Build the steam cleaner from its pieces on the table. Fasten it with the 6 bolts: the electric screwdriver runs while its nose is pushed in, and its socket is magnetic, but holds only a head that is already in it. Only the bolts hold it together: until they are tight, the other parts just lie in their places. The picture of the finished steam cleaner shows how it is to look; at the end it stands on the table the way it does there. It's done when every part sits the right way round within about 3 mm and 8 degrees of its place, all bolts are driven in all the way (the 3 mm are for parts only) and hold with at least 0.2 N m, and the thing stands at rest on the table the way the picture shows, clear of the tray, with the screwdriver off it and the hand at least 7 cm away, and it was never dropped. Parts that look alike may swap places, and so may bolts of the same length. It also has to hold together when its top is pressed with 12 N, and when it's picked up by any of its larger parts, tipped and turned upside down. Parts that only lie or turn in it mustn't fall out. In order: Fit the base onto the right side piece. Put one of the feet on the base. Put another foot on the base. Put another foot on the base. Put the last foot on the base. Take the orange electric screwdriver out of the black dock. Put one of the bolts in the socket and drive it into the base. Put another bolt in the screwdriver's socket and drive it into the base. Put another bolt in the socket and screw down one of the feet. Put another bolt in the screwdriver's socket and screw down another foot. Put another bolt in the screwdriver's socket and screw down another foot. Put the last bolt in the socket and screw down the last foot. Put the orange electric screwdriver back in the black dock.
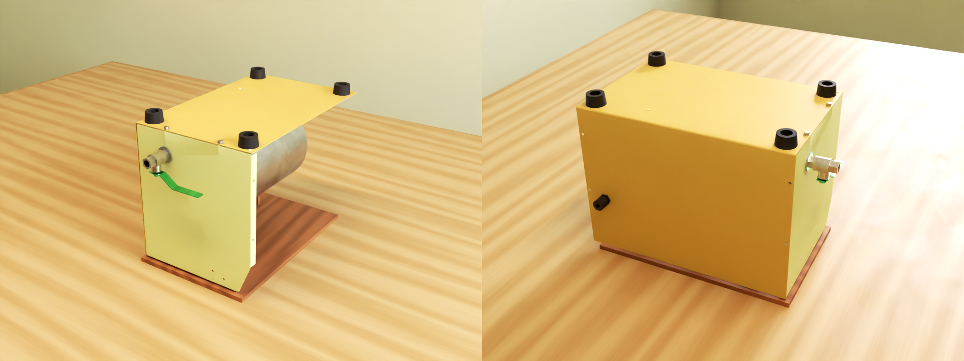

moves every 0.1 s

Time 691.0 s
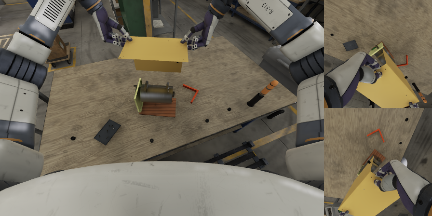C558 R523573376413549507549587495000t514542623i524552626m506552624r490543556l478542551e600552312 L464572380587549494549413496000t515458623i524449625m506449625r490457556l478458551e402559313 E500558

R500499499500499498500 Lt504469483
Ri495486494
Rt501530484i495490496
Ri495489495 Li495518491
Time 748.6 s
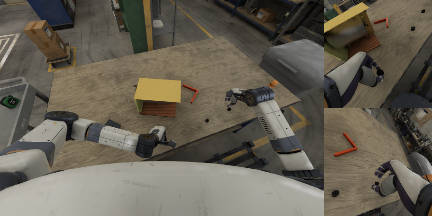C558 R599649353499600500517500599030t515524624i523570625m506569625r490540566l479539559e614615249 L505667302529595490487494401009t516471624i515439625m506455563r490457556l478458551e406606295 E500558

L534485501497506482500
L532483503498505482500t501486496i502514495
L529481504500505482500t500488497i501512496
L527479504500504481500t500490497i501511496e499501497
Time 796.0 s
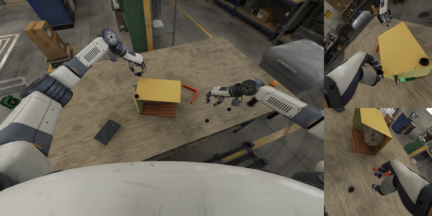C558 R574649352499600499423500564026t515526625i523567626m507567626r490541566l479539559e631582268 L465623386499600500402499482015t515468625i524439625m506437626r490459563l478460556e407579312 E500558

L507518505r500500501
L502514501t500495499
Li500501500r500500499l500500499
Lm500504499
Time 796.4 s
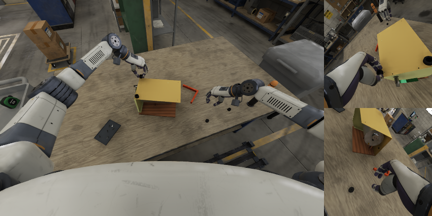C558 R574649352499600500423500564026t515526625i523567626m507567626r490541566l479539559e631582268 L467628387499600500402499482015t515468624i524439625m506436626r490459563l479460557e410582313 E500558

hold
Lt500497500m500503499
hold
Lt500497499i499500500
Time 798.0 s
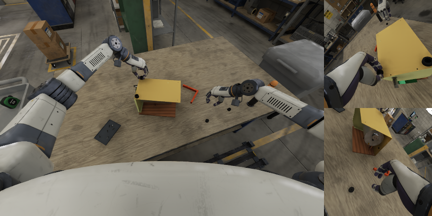C558 R574649352499600500423500564026t515526625i523567626m507567626r490541566l479539559e631582268 L467630386499600500402499482014t515467624i524439625m506437625r490459560l479460555e409583312 E500558

L500508497t500494498i499502499m500505498r500499498l500500498
Lt499495499i500501500l500499498
L500502500t500496499m500503499l500500499
Lt500499500i500501500m500501500r500500501l500500501
Lt500501500i500499500m500498500r500501501
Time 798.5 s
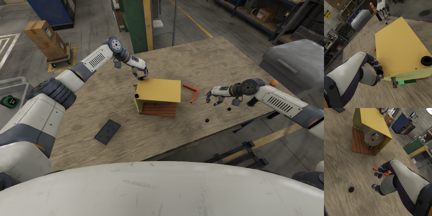C558 R574648352499600500423500564026t515526625i523567626m507567626r490541566l479539559e631582268 L467631386499600500402499482015t515468625i524440625m506436626r490459558l479459553e409582312 E500558

Lt500503500i500496500m500496500
Lt500504500i500495500m500495500
hold
Lt500503500m500499500r500500502l500500501
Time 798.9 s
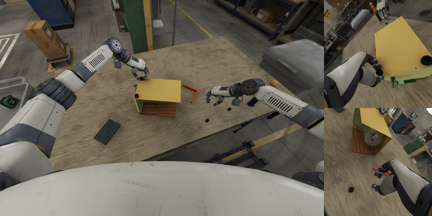C558 R574648352499600500423500564026t515526625i523567626m507567626r490541566l479539559e631582268 L467632386499600500402499482024t515472625i524435625m506432625r490460559l479459554e409583311 E500558

hold
Ll500500502
Li500499500r500500502
Lr500500503l500500502
Lm500501500r500499503
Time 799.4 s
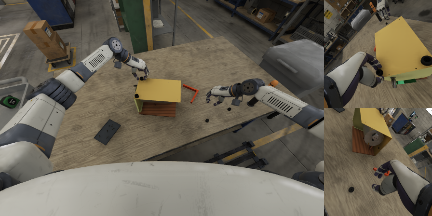C558 R574648352499600500423500564026t515526625i523567626m507567626r490541566l479539559e631582268 L467632386499600500402499482025t515473625i524434625m506432625r490460563l478459556e409583311 E500558

Lr500500503l501502503
hold
Ll500501502
Lr500500501l500500501
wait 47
L500498500
R500503499500499500500 L500490499
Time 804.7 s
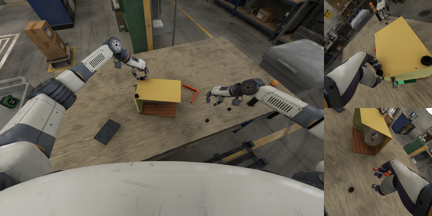C558 R574648352499600500423500564026t515526625i523567626m507567626r490541566l479539559e631582268 L467632386499600500402499482025t515473625i524433625m506433625r490460566l479461559e409582311 E500558

R501506497t500499500i500501500m500501500 L497480498
R501508495500498500500 L486474493500497500500
R501508494500498500500 L473474487500494500500
R501510494500497500500 L462480480500492500500
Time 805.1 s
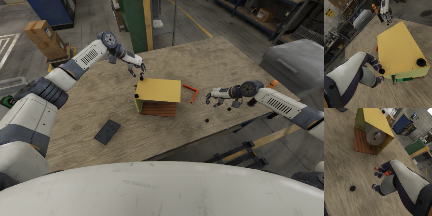C558 R574651351499600500422500562028t515526625i523568626m507568626r490541566l479539559e631583267 L462623383499600500402499478025t515473625i524433625m506433625r490460566l479461559e401580309 E500558

R500512493500497500500t500499500i500501500m500501500 L457487476500491499500
R501514492500497500500 L454494476499490499500e457495467
R501514492500497500500t500498500i500501500m500502500 L454498476499490500500
R502514492500497500500 L455504477499490500500
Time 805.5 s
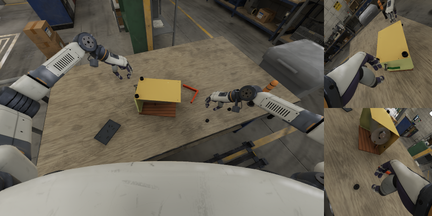C558 R575656348499600500419500559030t515525625i523569626m507569626r490541566l479539559e631584266 L445619374500600500406500465025t515473625i524433625m506433625r490460566l479461559e385578296 E500558

R501514493500497500500i500501500 L456510477500490500500
R502512493500497500500 L456515479500490500500
R501511493500497500500 L457519480500491500500
R502510494500497499500 L459523481499492500500
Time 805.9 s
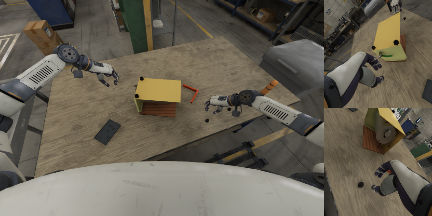C558 R576661345499600500417500555032t515524625i523570626m507570626r490541566l479539559e631585265 L428624365499600500412500453025t515473625i524433625m506433625r490460566l479461559e373578281 E500558

R502511494500497499500 L460525482499492500500
R502510494500497500500 L462527483500492500500
R501509494 L464530483500492500500
R500508495500498500500 L468530485500493500500
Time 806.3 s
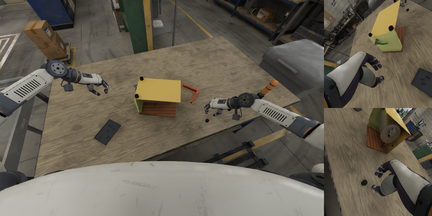C558 R576665343500600500415500552032t515524625i523570626m507570626r490541566l479539559e631586264 L412635358500600500417500444025t515473625i524433625m506433625r490460566l479461559e367577269 E500558

R500508496 L471528487500493500500e492496483
R500507497500498500500 L476524489500495500500
R501506497 L480521491500496501500
R501504497500499500500 L486517492500497500500
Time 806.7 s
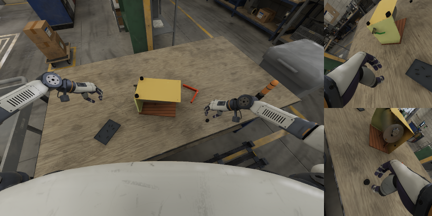C558 R576667341500600500414500550032t515524625i523570626m507570626r490541566l479539559e631587264 L403644353500600500422500438025t515473625i524433625m506433625r490460566l479461559e365576264 E500558

R501503498 L490513494500497500500
R500502499 L494507497
L497503499
hold
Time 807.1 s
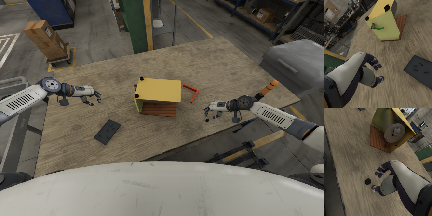C558 R576668340500600500413500550032t515524625i523570626m507570626r490541566l479539559e631587263 L399648351500600500424500436025t515473625i524433625m506433625r490460566l479461559e364576262 E500558

hold
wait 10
Rt500499500i500502500m499499499
Rt500491501i499511502m499492495
Rt500479501i496523501m498478478
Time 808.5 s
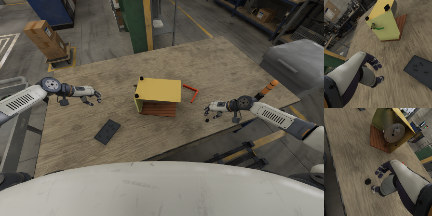C558 R576668340500600500413500550038t514519625i523577627m505565622r490541566l479539559e630587263 L399648351500600500424499436025t515473625i524433625m506433625r490460566l479461559e364576262 E500558

Rt501470499i496529498m500477462
Rt500473497i494524496m502485462
Rt500484497i495513497m502494476
Rt500493498m500499488
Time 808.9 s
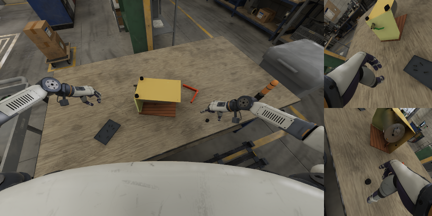C558 R576668340500600500413500550071t515489623i516606624m506543580r490541566l479539559e630587263 L399648351500600500424499436025t515473625i524433625m506433625r490460566l479461559e364576262 E500558

Rm500499494
Rm500500496
hold
Rt500517502i500489502
hold
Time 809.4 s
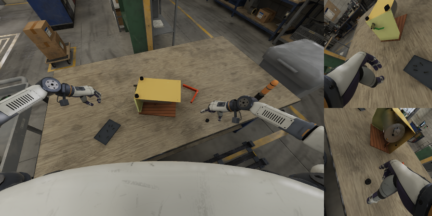C558 R576668340500600500413500550067t515491624i515602625m506543575r490541566l479539559e630587263 L399648351500600500424499436025t515473625i524433625m506433625r490460566l479461559e364576262 E500558

Rt500514501i500486501
Rt500510500i500489500
Rt500510500i500490500
Rt500512500i500490500
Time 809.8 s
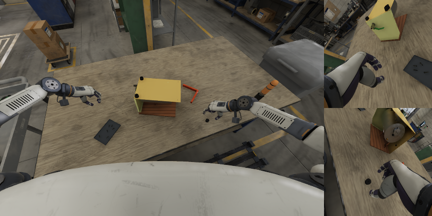C558 R576668340500600500413500550040t515510625i515586626m506543575r490541566l479539559e630587263 L399648351500600500424499436025t515473625i524433625m506433625r490460566l479461559e364576262 E500558

Rt500510500i500490500
Rt500509500i500489500
Rt500498499i500499499
Rt501510498i501488498m500500498r500500499l500500499
